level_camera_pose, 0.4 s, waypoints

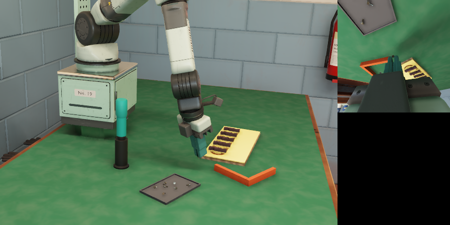R 113 484 1146, 25 95 19, -62 1 78, 5. Camera 552, 1 31 95, 100 -4 0
R528621536525595519438501578005

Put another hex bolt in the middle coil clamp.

R535622550500600500414500552007
